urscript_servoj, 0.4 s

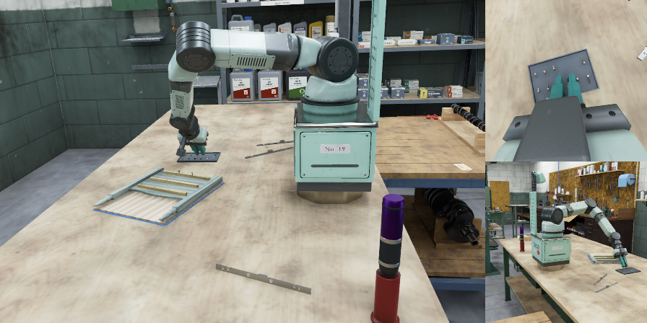R joints -21 78 -46 100 12 16 88, 446 -277 799, -5 -66 -75, -100 8 0, 12. Camera 81 1213 1284, 13 -93 -33, -99 -12 -5
servoj([-0.3709, 1.3558, -0.7944, 1.7497, 0.2153, 0.2865, 1.5364])
rq_move(222)

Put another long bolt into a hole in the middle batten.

servoj([-0.3729, 1.3826, -0.7937, 1.7318, 0.2219, 0.2905, 1.5472])
